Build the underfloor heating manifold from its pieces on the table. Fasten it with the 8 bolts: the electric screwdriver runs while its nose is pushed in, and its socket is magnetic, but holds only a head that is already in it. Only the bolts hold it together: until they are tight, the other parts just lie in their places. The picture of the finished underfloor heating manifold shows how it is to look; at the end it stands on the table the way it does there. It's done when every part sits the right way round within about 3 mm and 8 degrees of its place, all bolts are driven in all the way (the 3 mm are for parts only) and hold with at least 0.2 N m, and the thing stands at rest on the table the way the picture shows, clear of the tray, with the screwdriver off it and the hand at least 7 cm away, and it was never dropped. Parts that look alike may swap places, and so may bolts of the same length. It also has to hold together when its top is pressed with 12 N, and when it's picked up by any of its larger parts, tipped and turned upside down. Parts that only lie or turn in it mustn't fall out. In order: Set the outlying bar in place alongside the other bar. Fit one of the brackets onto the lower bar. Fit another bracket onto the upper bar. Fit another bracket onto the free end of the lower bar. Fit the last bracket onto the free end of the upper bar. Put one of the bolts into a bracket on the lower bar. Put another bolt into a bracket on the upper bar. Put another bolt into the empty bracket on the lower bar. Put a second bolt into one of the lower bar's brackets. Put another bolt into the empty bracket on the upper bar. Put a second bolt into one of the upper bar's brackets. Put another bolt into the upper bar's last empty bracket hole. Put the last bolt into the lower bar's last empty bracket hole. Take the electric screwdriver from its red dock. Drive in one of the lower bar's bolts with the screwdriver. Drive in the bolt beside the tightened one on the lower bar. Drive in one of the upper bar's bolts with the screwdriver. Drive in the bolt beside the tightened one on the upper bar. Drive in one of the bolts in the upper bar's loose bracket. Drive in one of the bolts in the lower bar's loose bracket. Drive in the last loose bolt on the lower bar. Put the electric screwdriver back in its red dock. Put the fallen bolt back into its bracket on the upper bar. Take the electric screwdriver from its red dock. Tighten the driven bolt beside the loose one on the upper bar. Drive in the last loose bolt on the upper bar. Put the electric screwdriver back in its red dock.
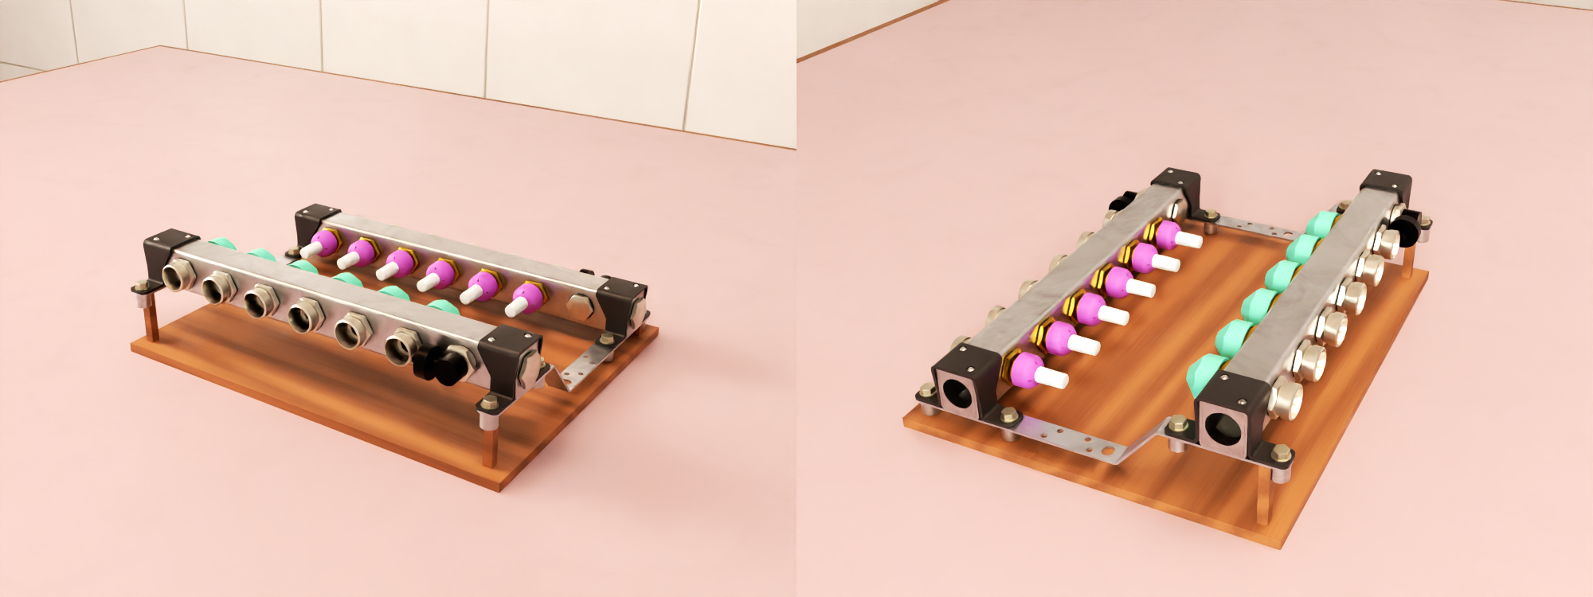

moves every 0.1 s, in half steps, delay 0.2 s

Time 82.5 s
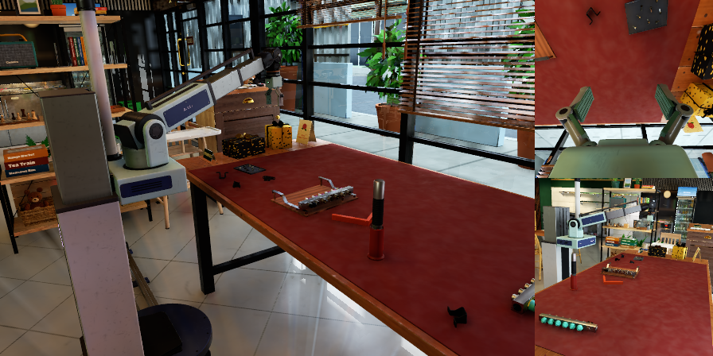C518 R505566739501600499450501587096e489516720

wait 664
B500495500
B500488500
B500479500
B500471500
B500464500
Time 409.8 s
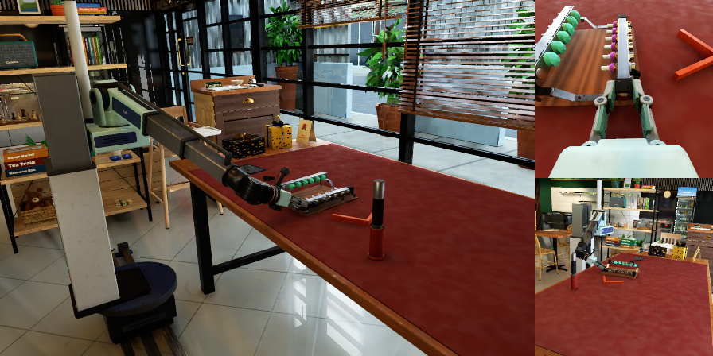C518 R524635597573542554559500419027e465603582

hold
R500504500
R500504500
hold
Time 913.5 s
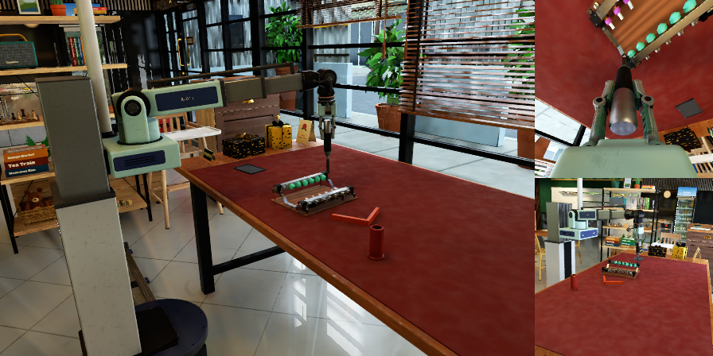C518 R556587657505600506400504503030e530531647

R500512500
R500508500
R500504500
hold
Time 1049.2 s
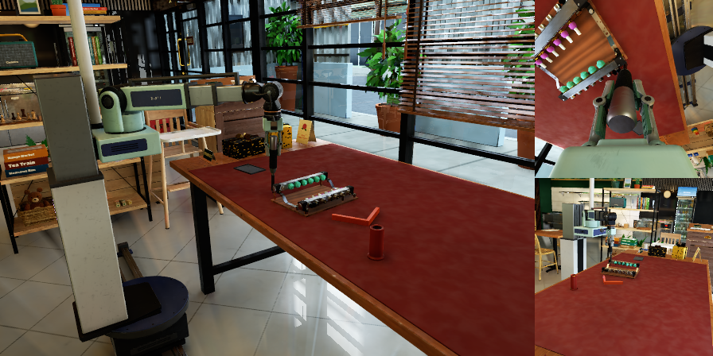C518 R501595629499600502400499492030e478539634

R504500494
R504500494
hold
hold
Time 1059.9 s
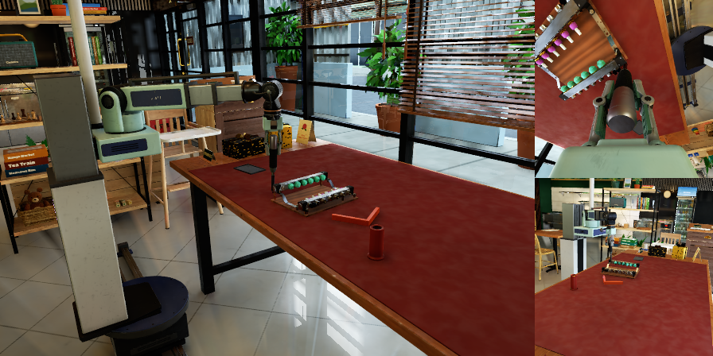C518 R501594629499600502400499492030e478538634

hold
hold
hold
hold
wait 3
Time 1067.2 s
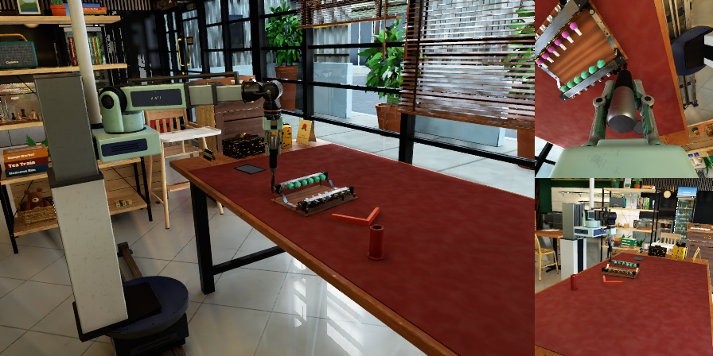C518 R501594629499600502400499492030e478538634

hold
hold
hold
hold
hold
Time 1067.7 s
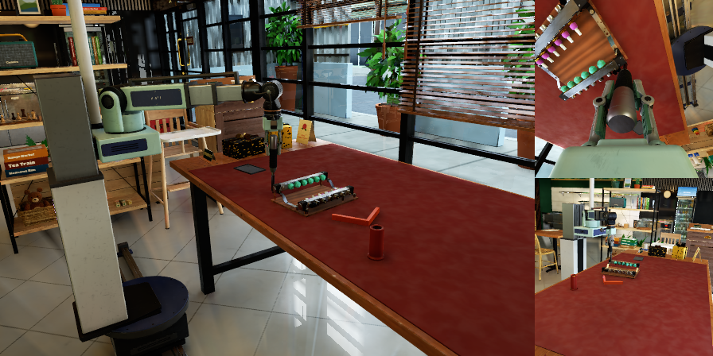C518 R501594629499600502400499492030e478538634

hold
hold
hold
hold
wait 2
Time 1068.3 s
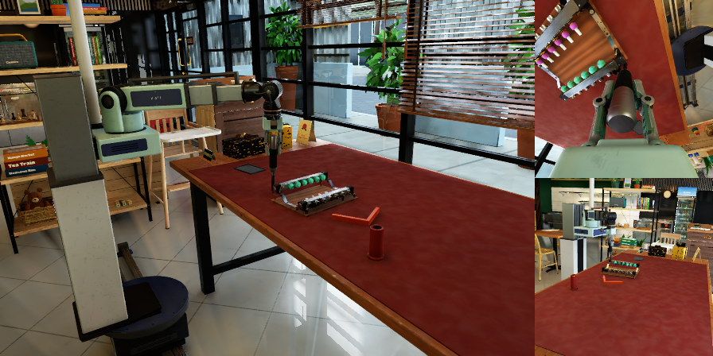C518 R501594629499600502400499492030e478538634

hold
hold
hold
hold
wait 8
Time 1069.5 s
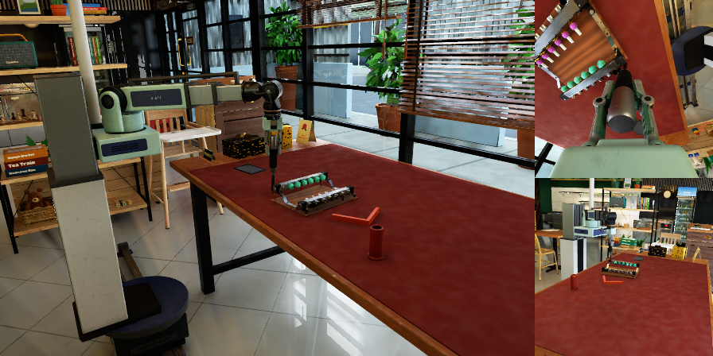C518 R501594629499600502400499492030e478538634

hold
hold
hold
hold
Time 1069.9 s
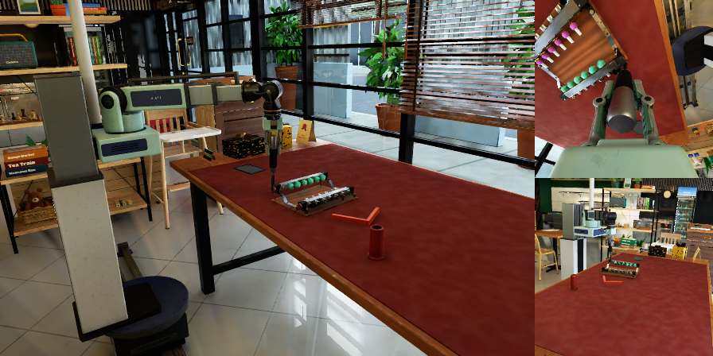C518 R501594629499600502400499492030e478538634

hold
hold
hold
hold
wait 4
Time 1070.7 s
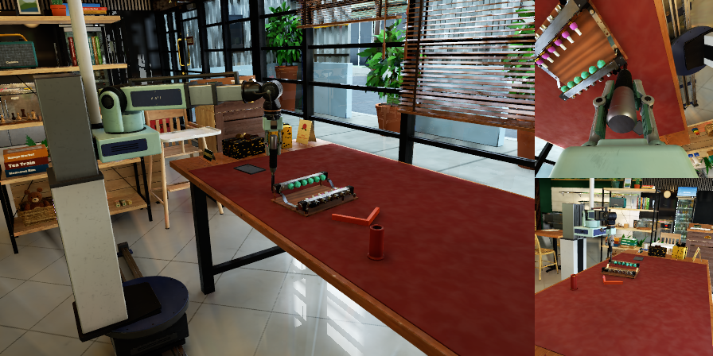C518 R501594629499600502400499492030e478538634

hold
hold
hold
hold
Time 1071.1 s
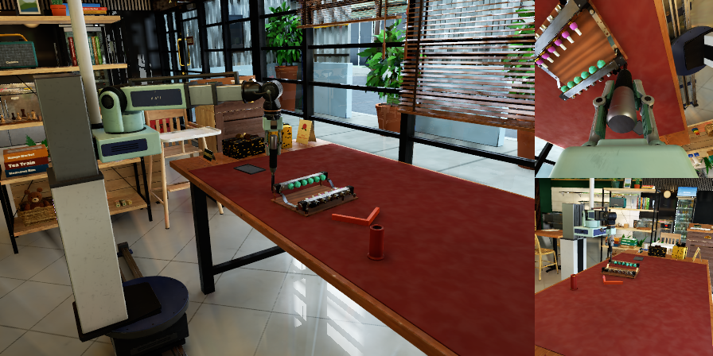C518 R501594629499600501400499492030e478538634

hold
hold
hold
hold
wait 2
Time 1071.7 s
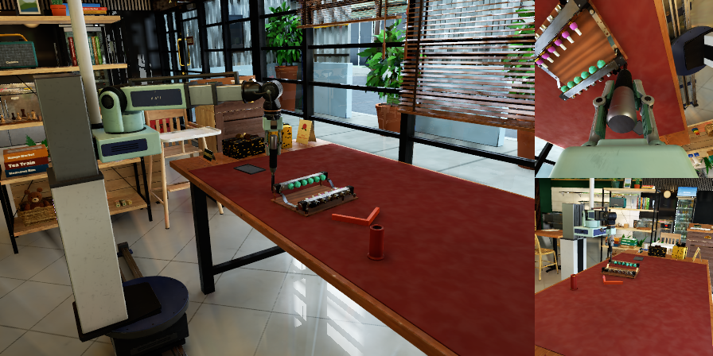C518 R501594629499600501400499492030e478538634

hold
hold
hold
hold
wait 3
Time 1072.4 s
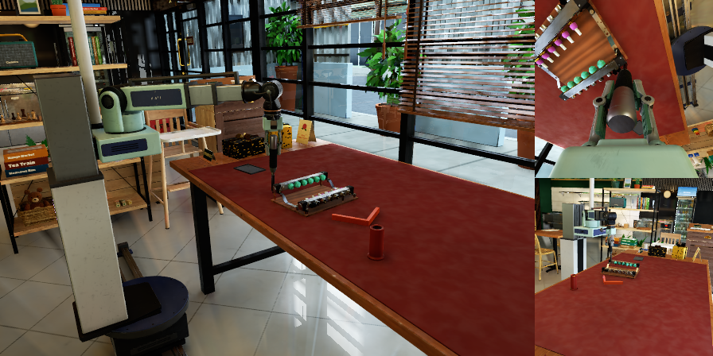C518 R501594629499600501400499492030e478538634

hold
hold
hold
hold
R504502496494500496500
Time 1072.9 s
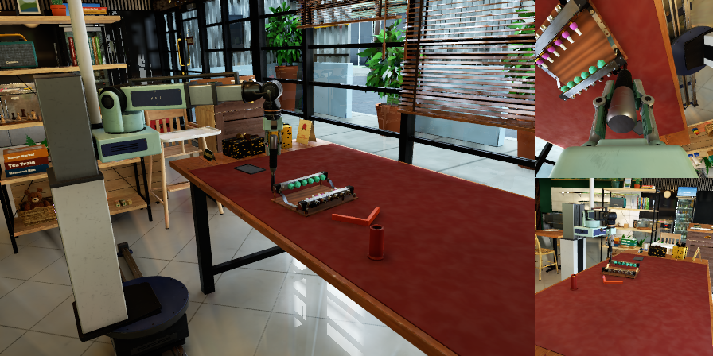C518 R501594629499600501400499492030e478538634

R502500496496500496500
hold
R502500498498500498500
R500498500
R500496500
R500496500498500500500
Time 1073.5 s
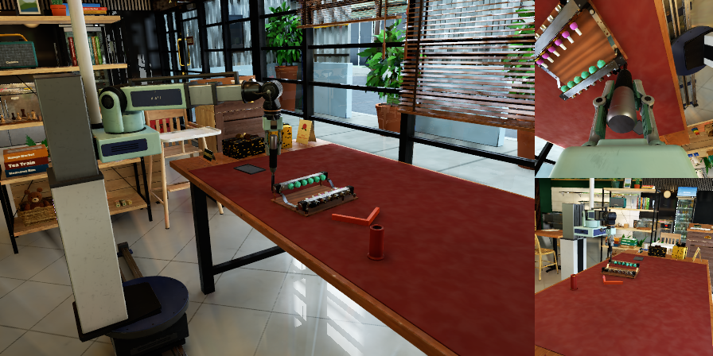C518 R501594629499600502400499492030e478538633

R500496500500500500500
hold
hold
hold
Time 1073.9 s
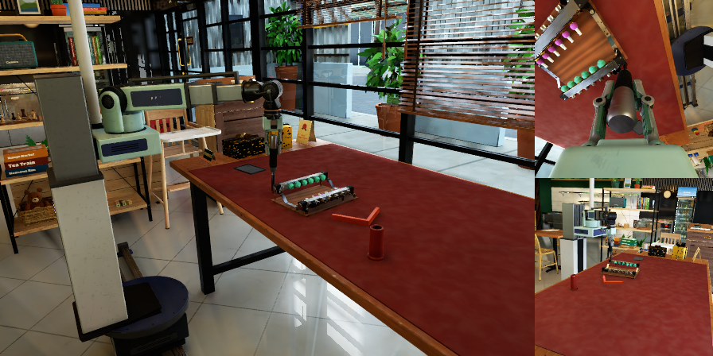C518 R501593629499600502400499492030e478537634

hold
hold
hold
hold
hold
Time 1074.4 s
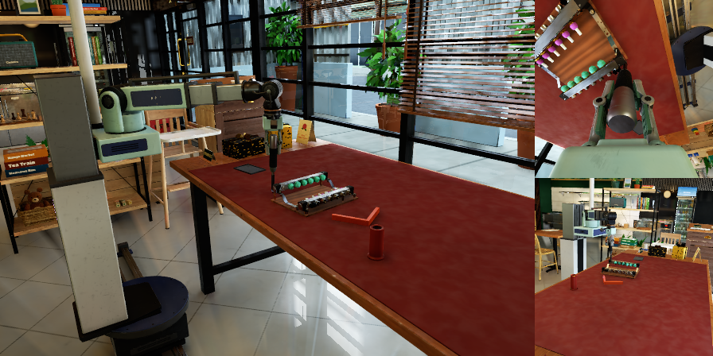C518 R501593629499600502400499492030e478537634

hold
hold
hold
hold
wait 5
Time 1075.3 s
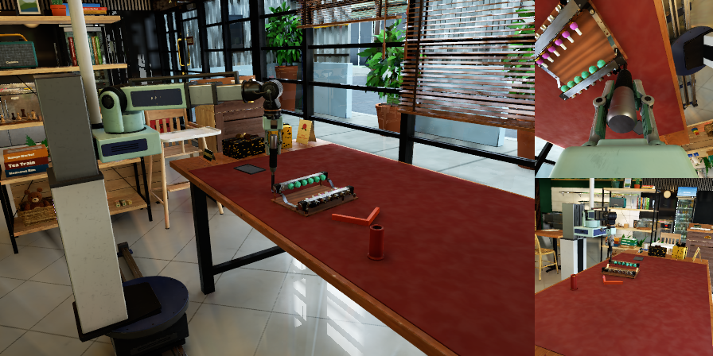C518 R501593629499600502400499492030e478537634

hold
hold
hold
hold
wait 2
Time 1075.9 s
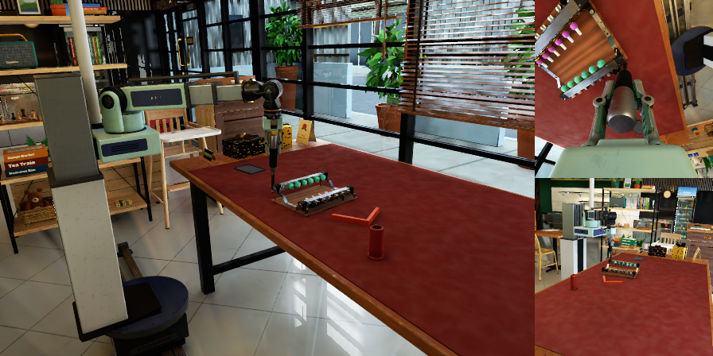C518 R501593629499600502400499492030e478537634

hold
hold
hold
hold
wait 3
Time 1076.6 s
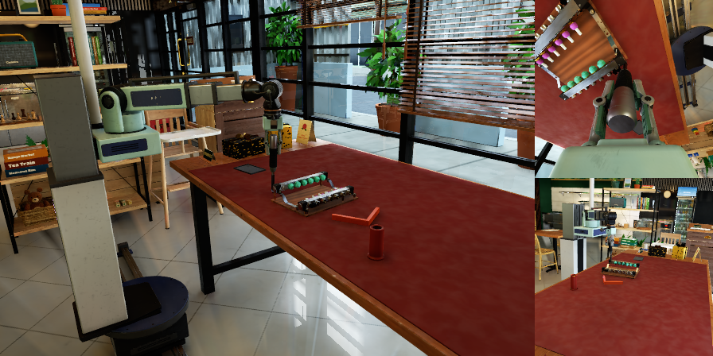C518 R501593629499600502400499492030e478537634

hold
hold
hold
hold
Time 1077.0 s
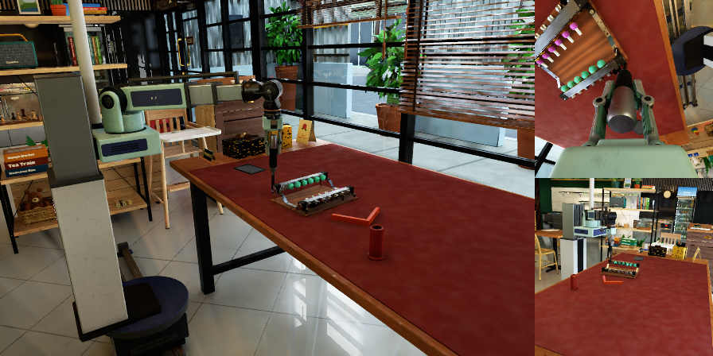C518 R501593629499600502400499492030e478537634

hold
hold
hold
hold
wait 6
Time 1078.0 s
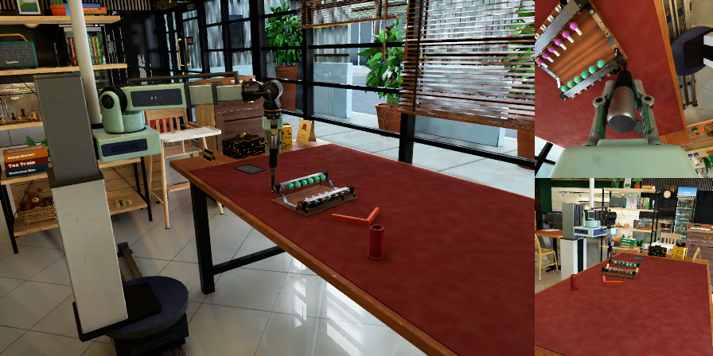C518 R501593629499600502400499492030e478537634

hold
hold
hold
hold
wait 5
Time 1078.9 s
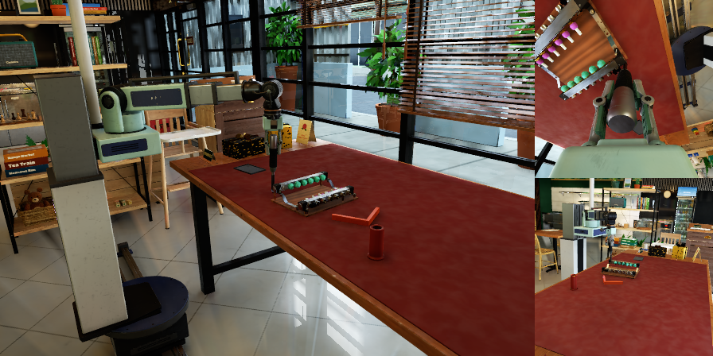C518 R501593629499600502400499492030e478537634

hold
hold
hold
hold
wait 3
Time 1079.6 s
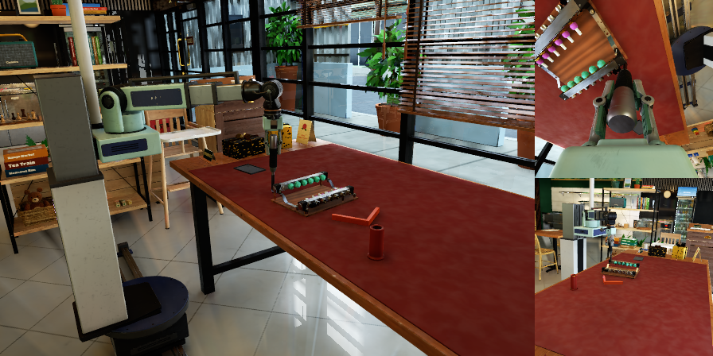C518 R501593629499600502400499492030e478537634

hold
hold
hold
hold
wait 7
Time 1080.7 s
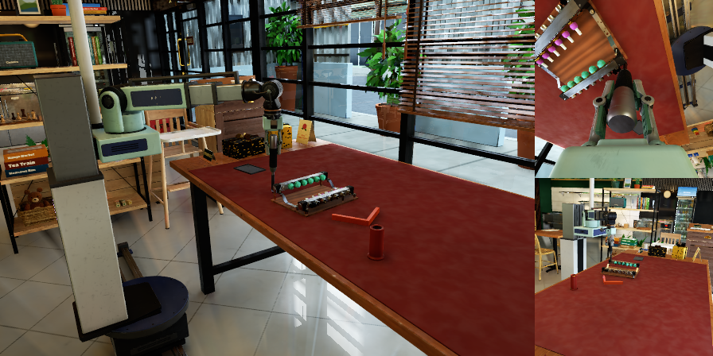C518 R501593629499600502400499492030e478537634

hold
hold
hold
hold
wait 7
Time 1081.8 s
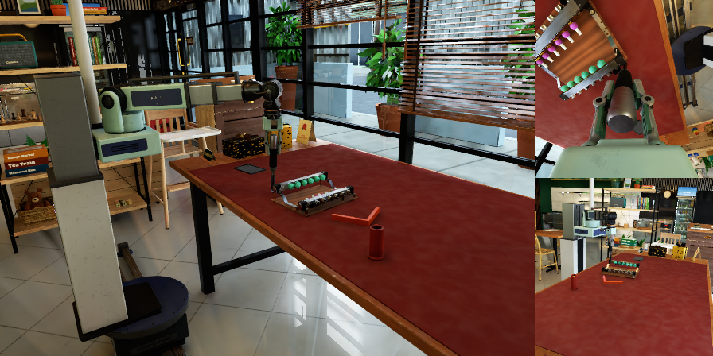C518 R501593629499600502400499492030e478537634

hold
hold
hold
hold
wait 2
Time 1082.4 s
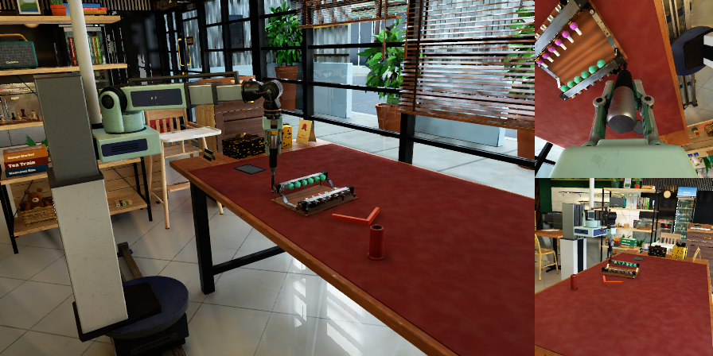C518 R501593629499600502400499492030e478537634

hold
hold
hold
hold
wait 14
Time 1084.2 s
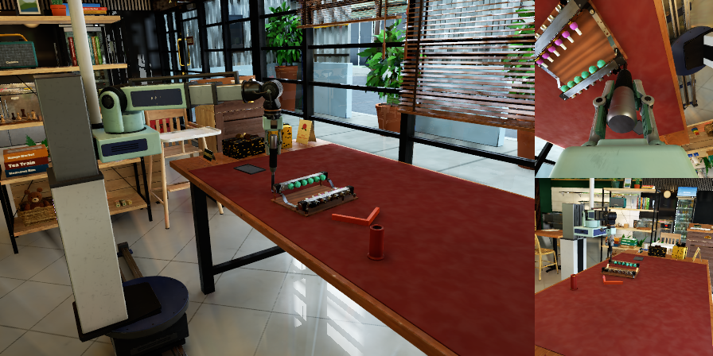C518 R501593629499600502400499492030e478537634

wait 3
R500496500
hold
R500494500
hold
R500494500
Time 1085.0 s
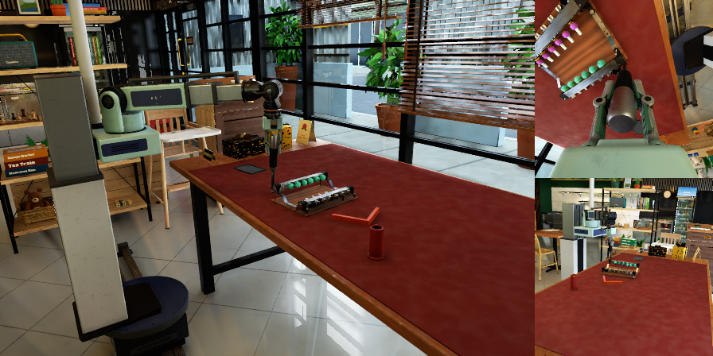C518 R501593629499600502400499492030e478537634

hold
R500494498
hold
R498494498
